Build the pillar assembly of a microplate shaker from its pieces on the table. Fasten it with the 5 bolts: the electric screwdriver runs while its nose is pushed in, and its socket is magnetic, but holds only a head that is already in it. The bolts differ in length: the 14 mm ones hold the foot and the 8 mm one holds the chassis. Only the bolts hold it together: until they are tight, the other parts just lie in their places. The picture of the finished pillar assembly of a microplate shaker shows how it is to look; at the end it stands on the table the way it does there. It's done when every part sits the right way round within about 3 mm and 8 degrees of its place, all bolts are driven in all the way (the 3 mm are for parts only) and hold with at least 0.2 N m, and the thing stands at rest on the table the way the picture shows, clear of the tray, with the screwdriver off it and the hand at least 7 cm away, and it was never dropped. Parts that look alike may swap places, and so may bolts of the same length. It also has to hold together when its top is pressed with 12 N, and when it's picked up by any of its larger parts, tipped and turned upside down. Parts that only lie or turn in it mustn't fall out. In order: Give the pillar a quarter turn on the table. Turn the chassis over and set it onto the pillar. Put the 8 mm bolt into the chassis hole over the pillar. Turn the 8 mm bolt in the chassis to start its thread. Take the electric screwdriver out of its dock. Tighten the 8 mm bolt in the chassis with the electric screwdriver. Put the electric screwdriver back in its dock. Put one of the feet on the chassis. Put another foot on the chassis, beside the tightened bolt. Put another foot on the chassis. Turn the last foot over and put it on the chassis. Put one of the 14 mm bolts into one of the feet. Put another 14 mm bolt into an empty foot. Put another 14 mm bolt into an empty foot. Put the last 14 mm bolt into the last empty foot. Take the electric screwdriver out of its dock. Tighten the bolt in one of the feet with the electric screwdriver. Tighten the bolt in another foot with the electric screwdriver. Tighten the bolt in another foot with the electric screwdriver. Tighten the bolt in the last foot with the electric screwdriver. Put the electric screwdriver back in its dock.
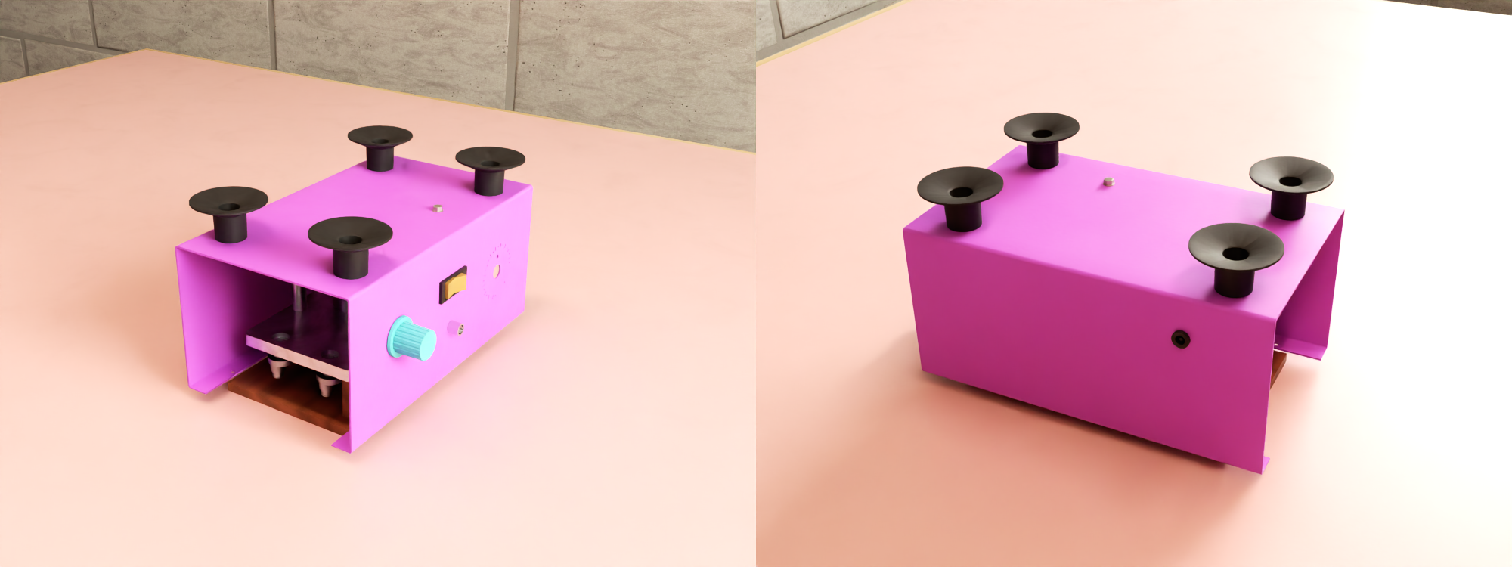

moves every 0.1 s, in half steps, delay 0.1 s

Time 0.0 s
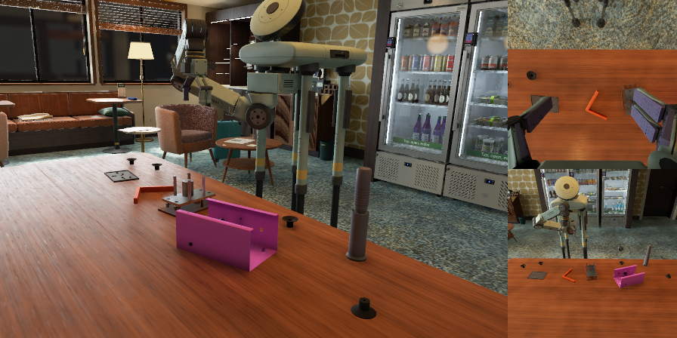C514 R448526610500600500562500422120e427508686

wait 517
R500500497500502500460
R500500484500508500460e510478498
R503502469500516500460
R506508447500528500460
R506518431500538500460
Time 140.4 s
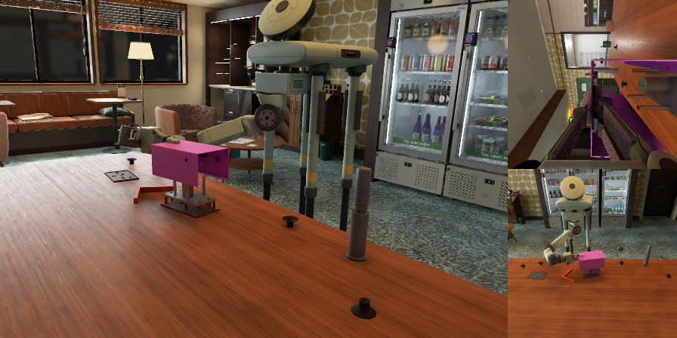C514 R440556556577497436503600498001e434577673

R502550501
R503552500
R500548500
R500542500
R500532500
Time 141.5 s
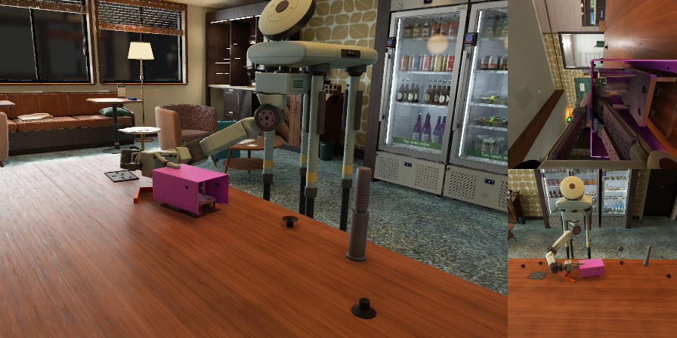C514 R440575556577497436502600498001e438586673

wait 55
R500498500
hold
R500500500
R500502500
R500504500
R500504500
R500504500
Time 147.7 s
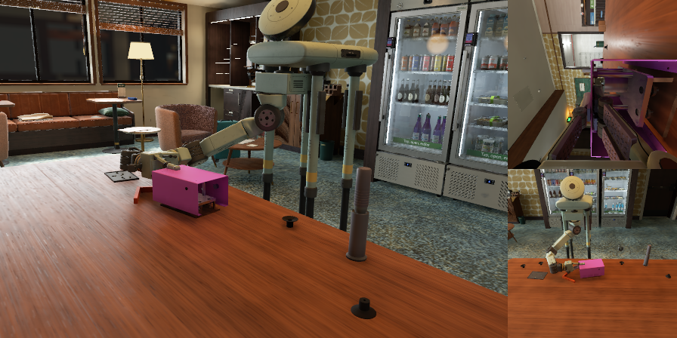C514 R440576556577497436502600498001e439587673

R500502500
R500500500
R500500500
hold
hold
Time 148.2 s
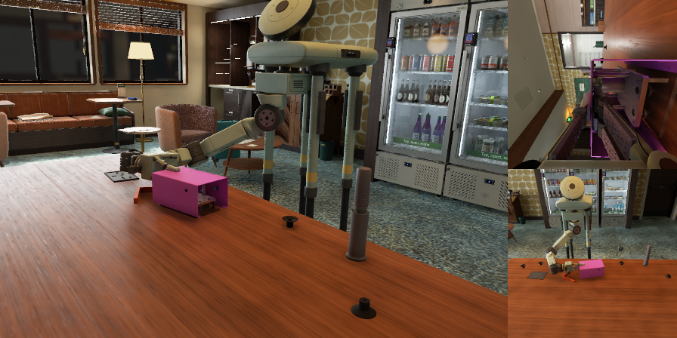C514 R439577556577497436502600498001e439587673

R502496501
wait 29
R500498500
hold
R500500500
hold
hold
hold
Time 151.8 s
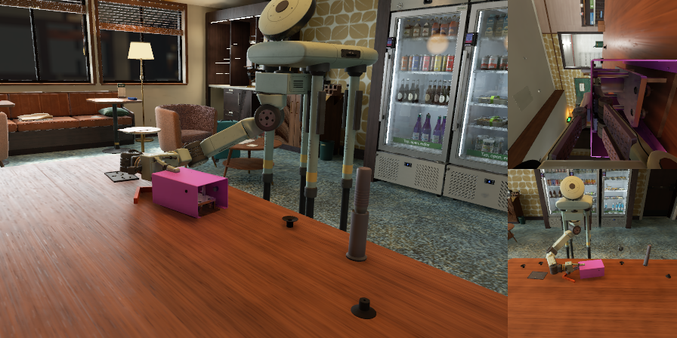C514 R439578556577497436502600498001e439588673

hold
hold
hold
hold
R502498501
hold
hold
R500498500
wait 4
R500500500502500501514
R500500500502500501508
hold
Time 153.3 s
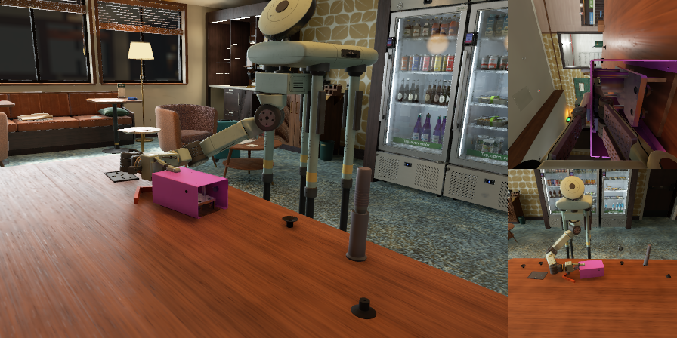C514 R439578556577498436501600499007e439587673

hold
hold
R495500506
R488502511
R477500517e497492510
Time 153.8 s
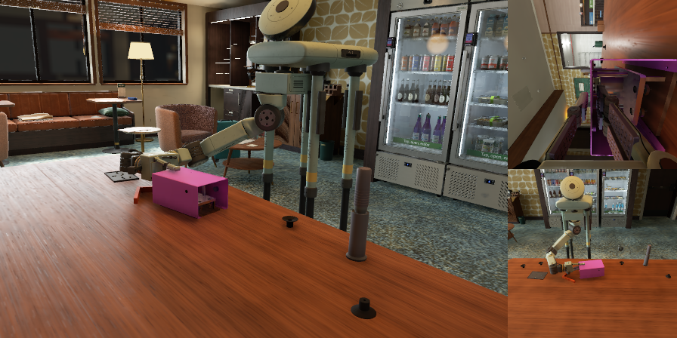C514 R439578557577497436502600498014e439587673

R471500525
R463502531
R460502534
R459502533
R464500530
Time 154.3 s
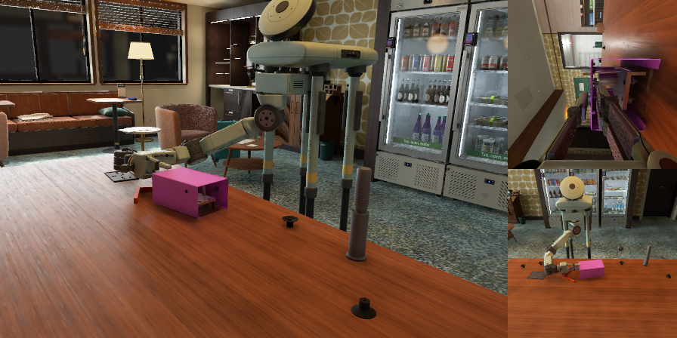C514 R430578564577497436502600498014e438585675

R473500522500500500500
R481502516
R492502506
R496500502
hold
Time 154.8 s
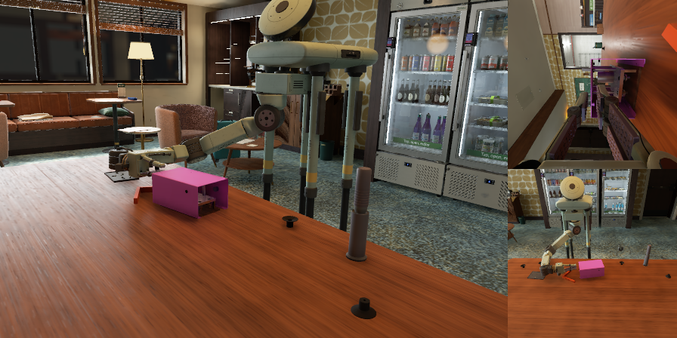C514 R425579569577497436502600498014e437584676

hold
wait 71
R500500500500500500512
R496496505503500503500
R488490514505500507500
R478486526511500515500
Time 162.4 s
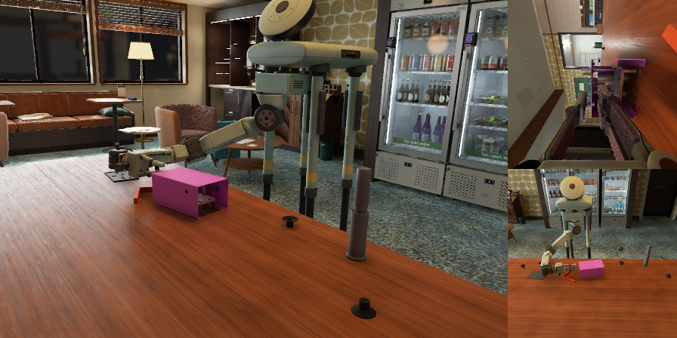C514 R425578569577498436502600499023e437583676

R470486535519498521500
R463484542525496529500
R461490548530494539500
R458496551532492543500
R457500550532490543500
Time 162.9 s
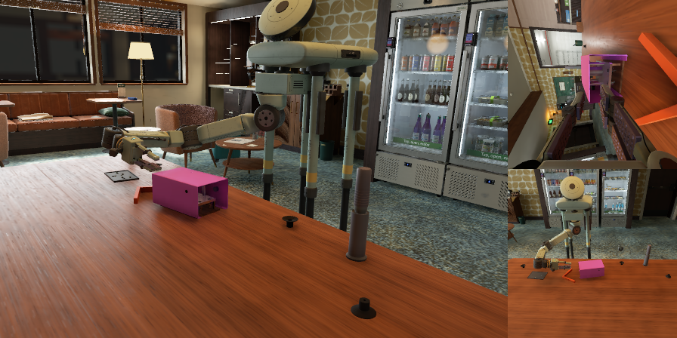C514 R417575578575526440479596516026e432568680

R457502550532488543500
R458502551530484545500
R458504551527480545500
R457504550524476542500e496428489
R456504552522474542500
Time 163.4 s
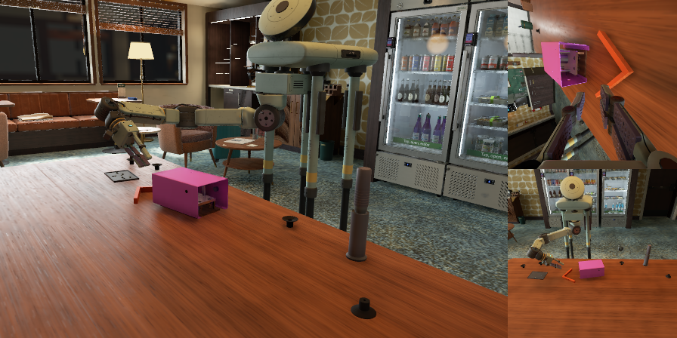C514 R406575592563567461442574535026e429547680

R456504554520470541500
R456508554517466541500e504446498
R454506553513462540500e507440504
R454506553510460538500
R454506553505458534500
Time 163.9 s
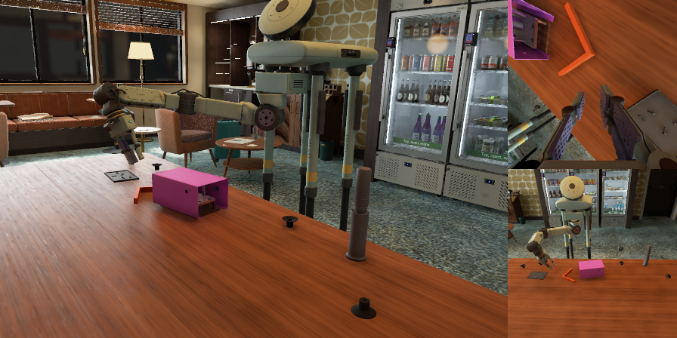C514 R394577606540591488412542524026e429532679

R456510552502454531500
R458510549501452527500
R458508549500450524500
R460508547497450521500
R462510544496450517500
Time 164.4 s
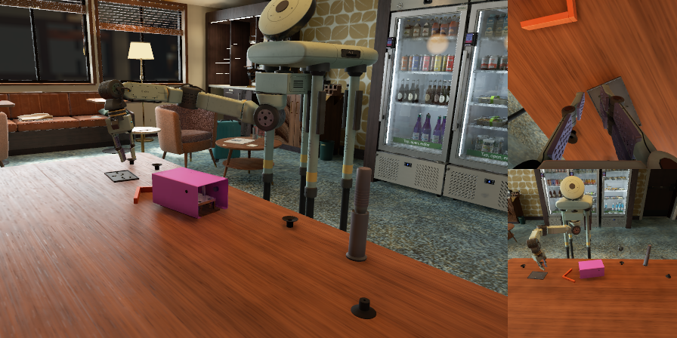C514 R383578619517599502403517485026e431527685

R462512544495446515500
R465514541495446512500
R463514542495446509500
R465516541495448506500
R463522542496446505500
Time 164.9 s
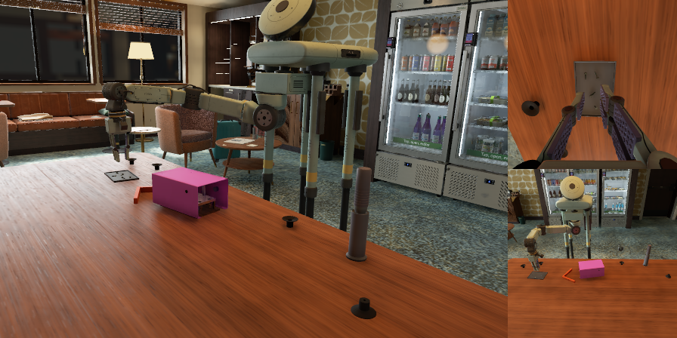C514 R373582630503600502419504441026e434529693

R466526539496450505500
R469528536497456503500
R477526530499468502500
R482524521502478501500
R490516512502488501500
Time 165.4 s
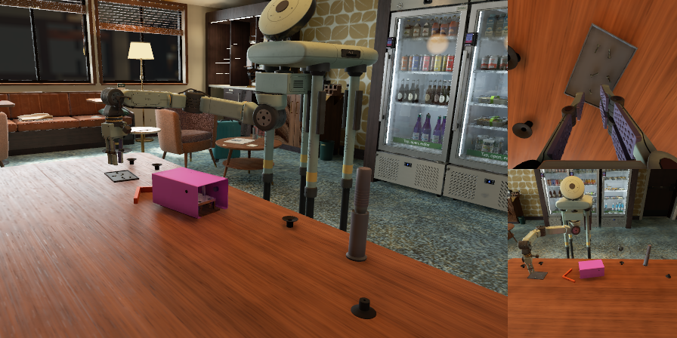C514 R365588640501600500449500414026e434534697

R496508505500494500500
R499502502
hold
hold
hold
hold
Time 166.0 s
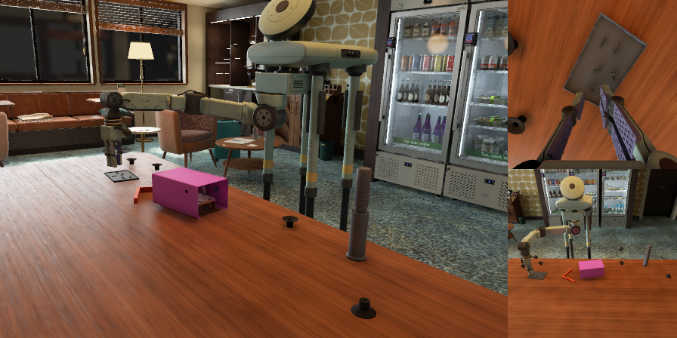C514 R363590642500600500454500411026e434535697

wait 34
R500500500500500500485
R503502500500498500500
R505506497
R507510498500496500500
R508514497500496500500
R507516498500496500500
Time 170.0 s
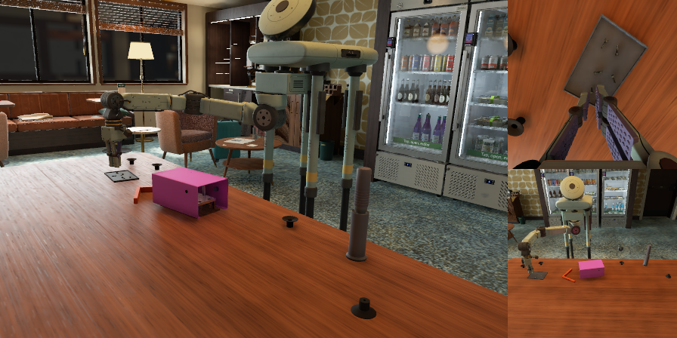C514 R364591641500600500456500410011e434535697

R505520497500496500500
R503520500
R501518498
R500516500
R500514500
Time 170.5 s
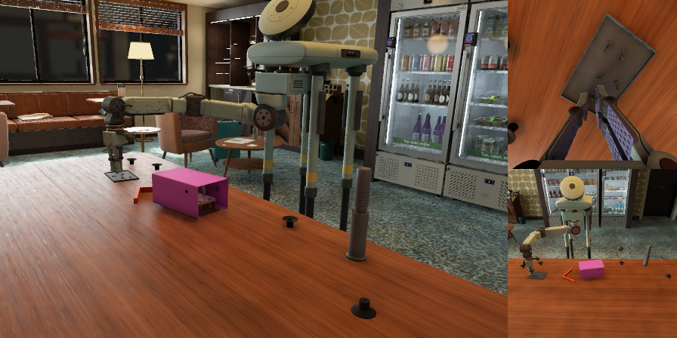C514 R365596641500600500458501409011e435538698

R500510500
R500506500
R500504500
hold
hold
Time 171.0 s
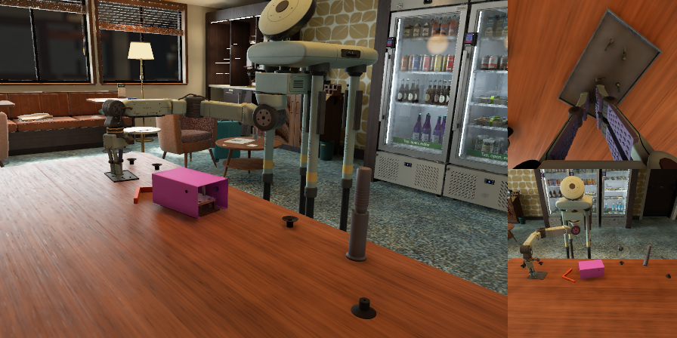C514 R365598641500600500458500409011e435539698

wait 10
R500502500502500501494
R500502500502500501494
R500502500500500500496
hold
hold
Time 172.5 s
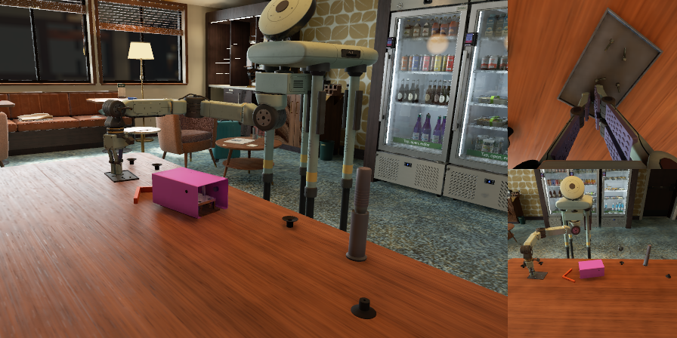C514 R365598641500600500458500409006e435539699

R500502500500500500497
hold
hold
hold
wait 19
R503496497
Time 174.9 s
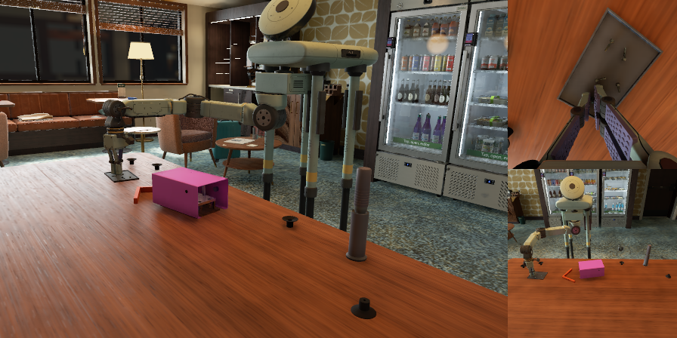C514 R366598641500600500458500409006e435539699

R508484491
R516470482
R527456468500502500500
R539448455500504500500
R550446442500506500500
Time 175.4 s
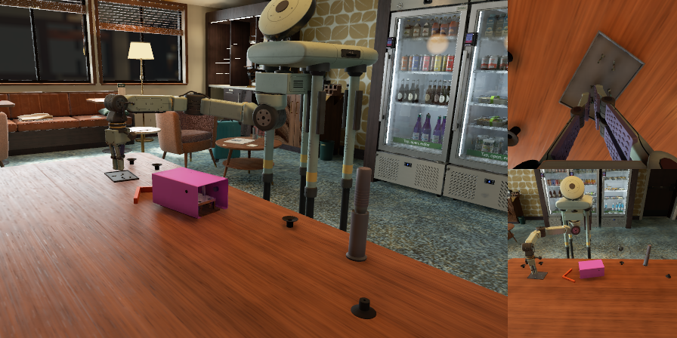C514 R370591636500600500457500410006e435536698

R559450435500506500500
R563456427500506500500
R567460423498508499500
R565464424500508497500
R565466424500508497500
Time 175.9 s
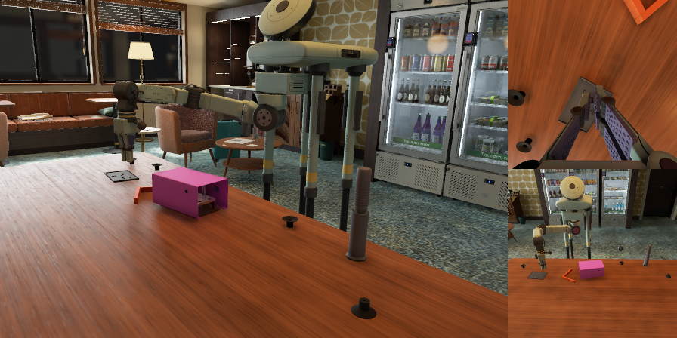C514 R385579618499600500451500413006e434529694

R565470424500508500500
R567472423500508500500
R567472423500508500500
R568474421498508499500
R569476420498508499500
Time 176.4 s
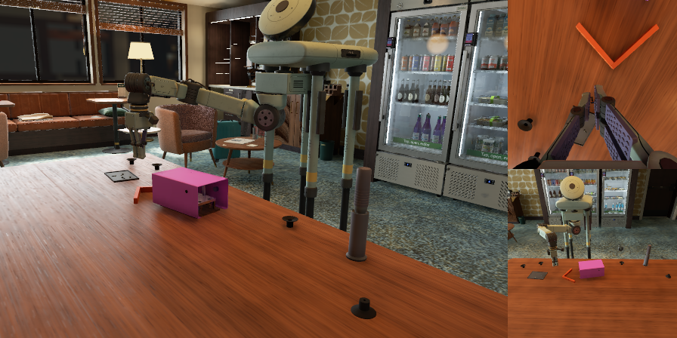C514 R403571597499600501445500416006e432523683

R568480421500508500500
R569482420500508500500
R570486418498508499500
R566490420498506499500
R565498421498506499500
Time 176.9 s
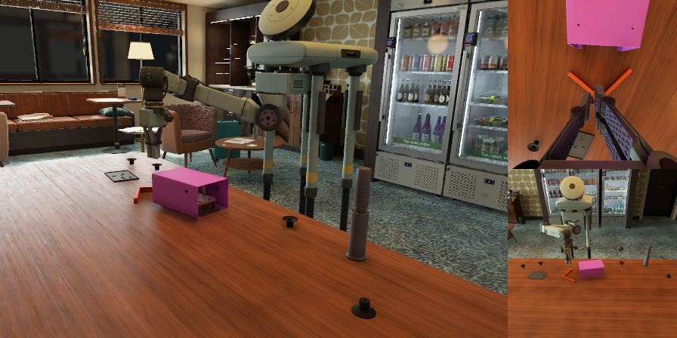C514 R421567576499600500439500421006e431518667

R560506430500506500500
R548512444500504500500
R534516461
R521514476498502499500
R509508489
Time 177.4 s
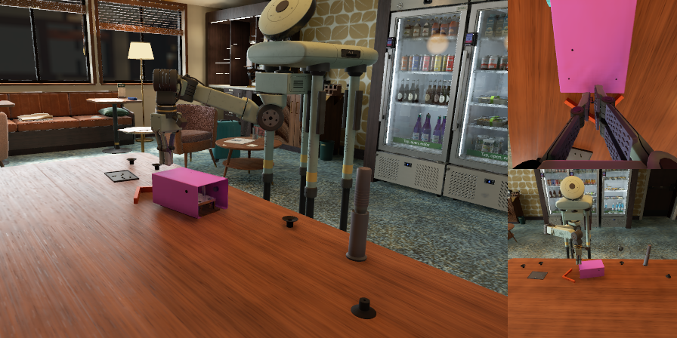C514 R433569561499600501437500423006e432517651

R503502497
hold
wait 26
R500504500499502502500
R500506500499504502500
R502508501499506502500
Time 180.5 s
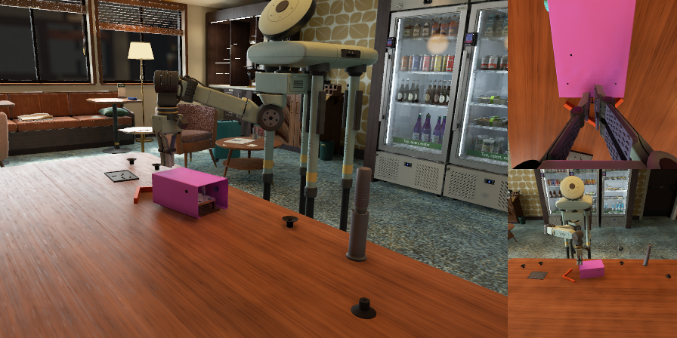C514 R434570560499600500436500423006e432518650

R502508501499506502500
R502510501499508502500
R499510502498508499500
R499508502
R500506500499502502500
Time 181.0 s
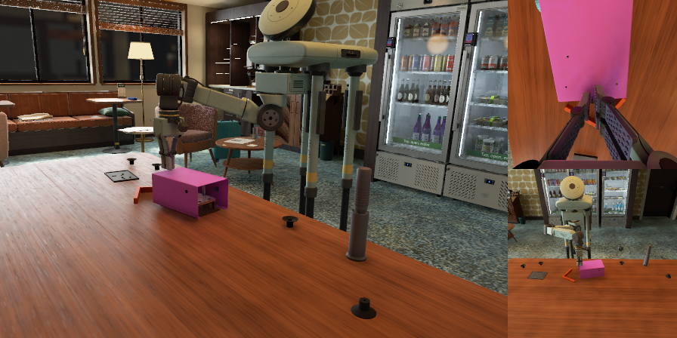C514 R434572561499600499431498427006e431518651

R501504498
R500502500
hold
hold
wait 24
R500500500500500500504
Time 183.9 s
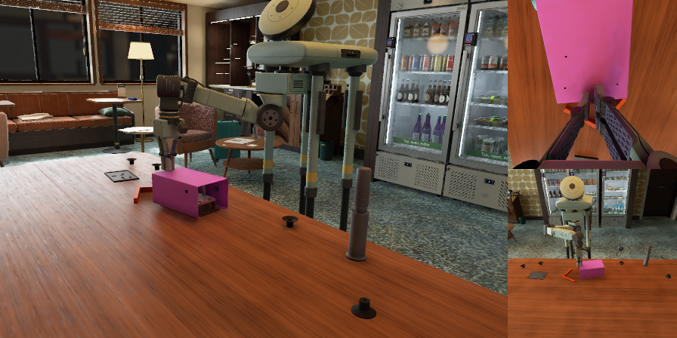C514 R434573561498600498431497428006e431518652

hold
hold
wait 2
R500498500
R500494500
R500490500
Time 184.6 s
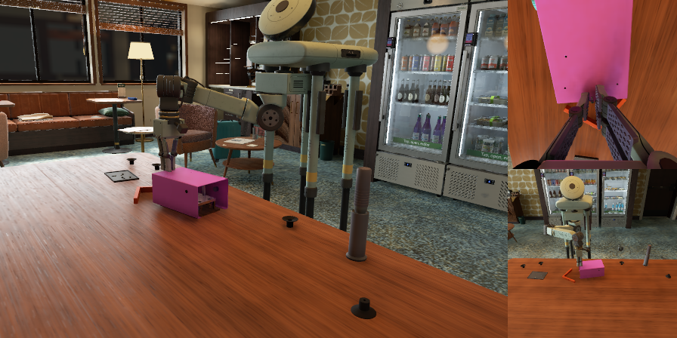C514 R434573561498600498431497428010e431518652

R500490500
R500490500
R500490500
R500490500
R500494500
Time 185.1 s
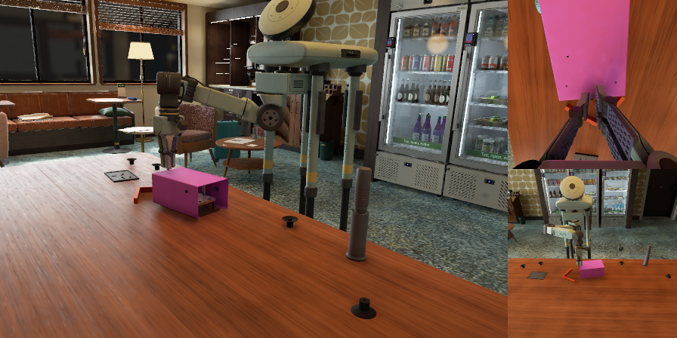C514 R434570561498600498431497428010e432517652

hold
hold
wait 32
R499498502500500497500
R493496505495500493500
R487496510491500489500
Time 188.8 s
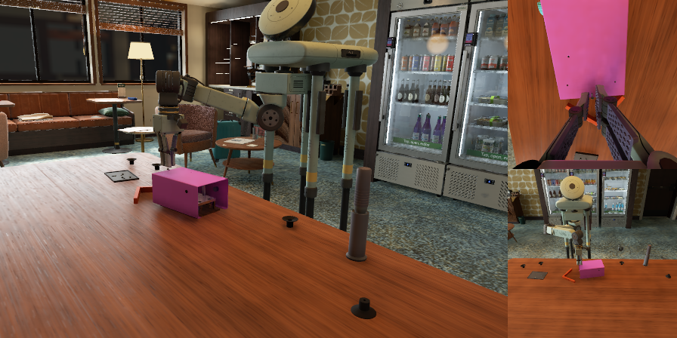C514 R434569561499600498431498428010e432517652

R483498514483498483500
R481500516478498476500
R481500516472496468500
R481502513468496464500
R484504513466496463500
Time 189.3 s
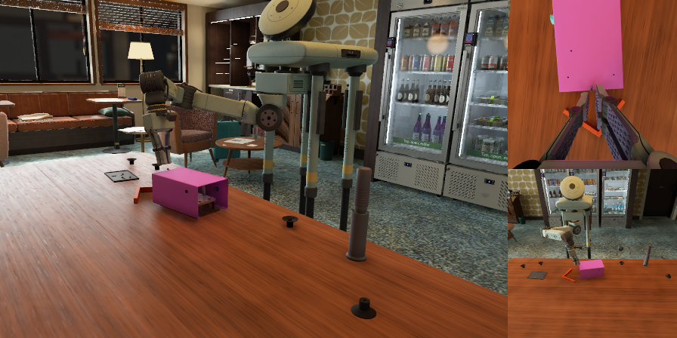C514 R429569564520596480432498427010e429526663

R485506511467496461500
R488508508467496461500
R491510508467496461500
R492510509467496461500
R493512508470496461500
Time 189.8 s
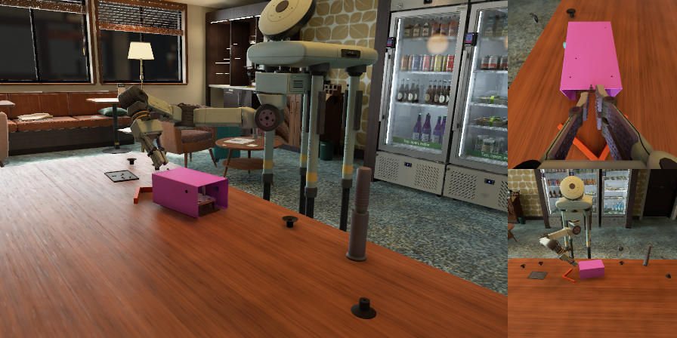C514 R426571567551573455434499425010e428548675

R497512503473496467500
R499512502478496470500
R500510500484498478500
R501510498489498485500
hold
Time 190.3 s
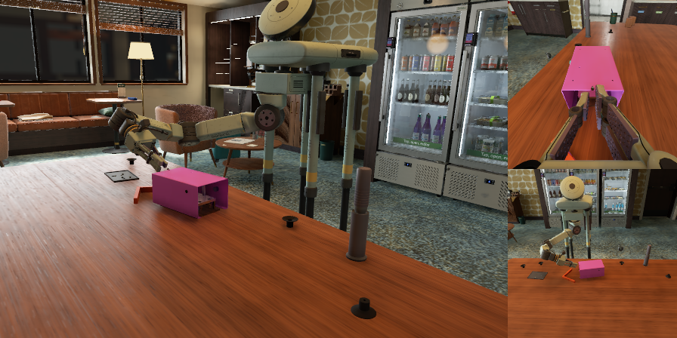C514 R426574568568548444436500423010e431566676

hold
hold
hold
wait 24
R503502497
R508504494
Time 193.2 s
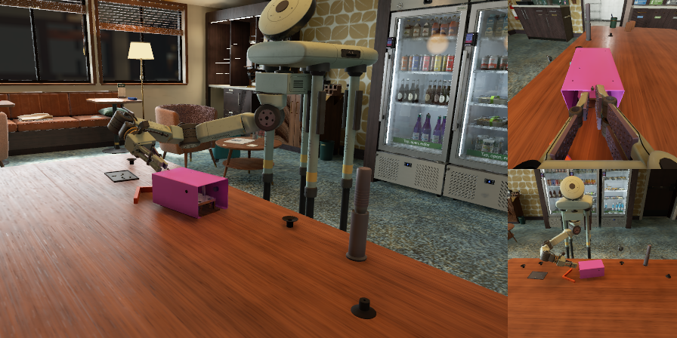C514 R426574568569546444436500423010e431568676

R511506491
R512506489
R511506491
R511506491
R508504494
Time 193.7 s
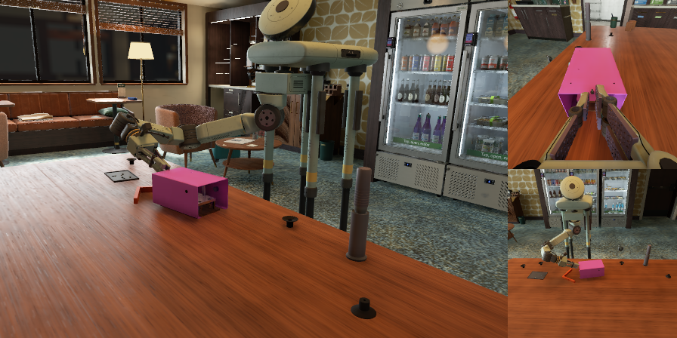C514 R428576565569546444437500423010e432569675

R505502497
R501502498
hold
hold
R501500498
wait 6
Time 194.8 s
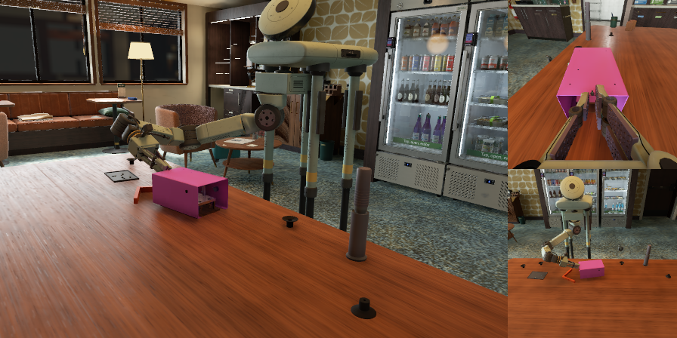C514 R429576564569546444437500423010e432570675

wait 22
R500500500500500500490
hold
hold
hold
hold
hold
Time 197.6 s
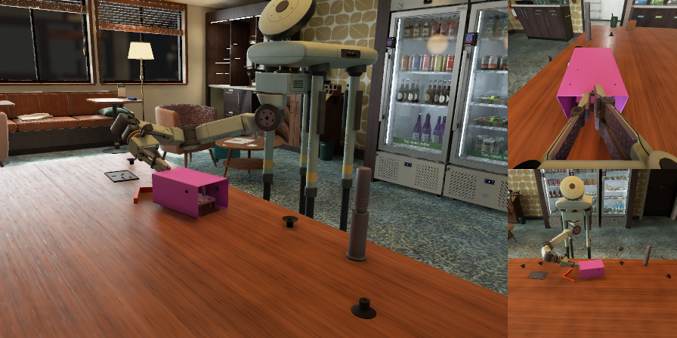C514 R430576564569546444437500423005e432570675

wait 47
R500498500
R500494500
R503486500502496504500
R507476498505492510500
R513470498510486516500
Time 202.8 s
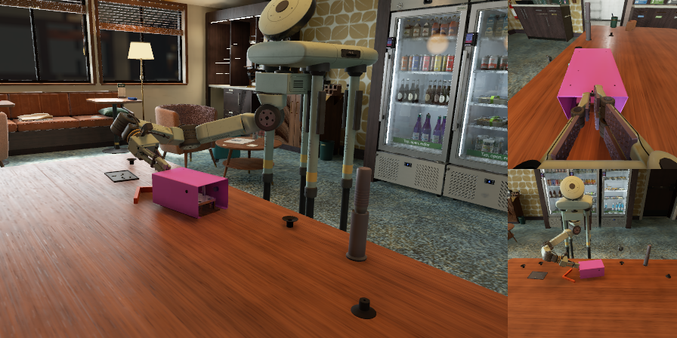C514 R430575564569547445437500422005e431569674

R518466497514478523500
R522468495519472530500
R525474492520468535500
R525480492519466540500
R523484491517464541500
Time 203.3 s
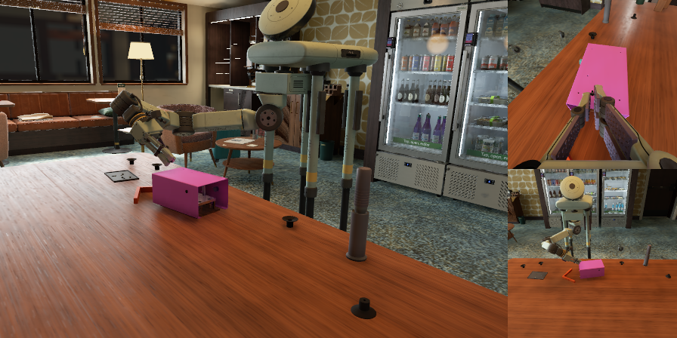C514 R434567563565568466454499411005e427552664

R525486492514464541500
R525490492512466542500
R525492492508466543500e510434464
R525490490505466544500e515420471
R526490488503464545500e518418476
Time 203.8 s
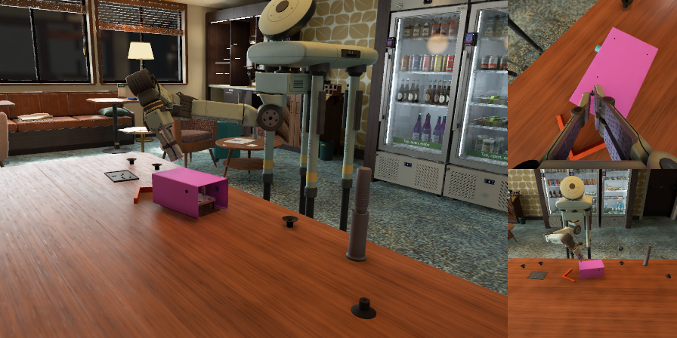C514 R441564561541591493485499401005e428534651

R526494488501466545500
R526498488496464544500
R525502490495466543500
R526504488493466542500
R523510488493470536500
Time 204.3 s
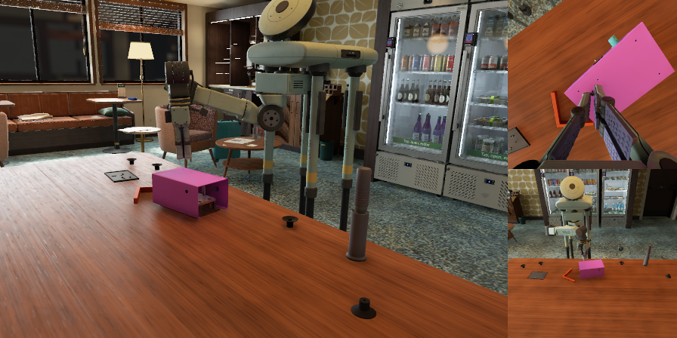C514 R447563558502600500517499402005e432518646

R520514489492476528500
R517516493494484519500e498504496
R511510496495492509500
hold
hold
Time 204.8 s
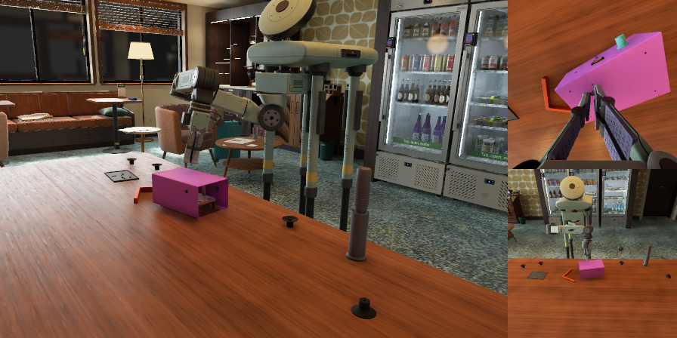C514 R452566556480598493535500406005e433516645

hold
hold
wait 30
R500502500
R498506499501500498500
R498508499501500496500
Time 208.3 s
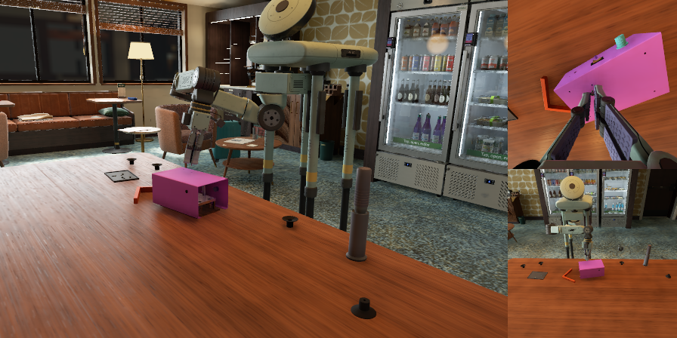C514 R452566556480598492535500406005e433516645

R499510502500500494500
R499512502498500493500
R500512500500500494500
R498512499501500496500
R500510500
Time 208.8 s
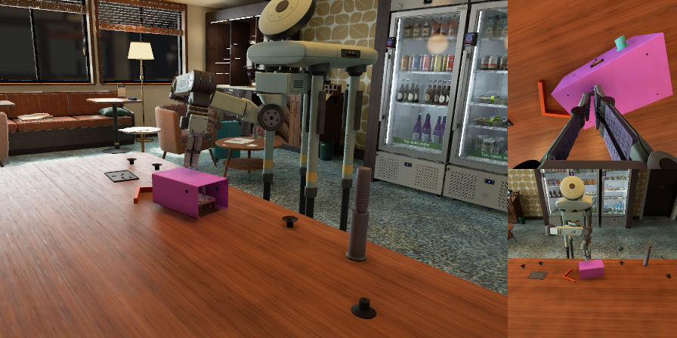C514 R452569556485599492535498406005e432519646

R500510500
R500508500
hold
R500502500
hold
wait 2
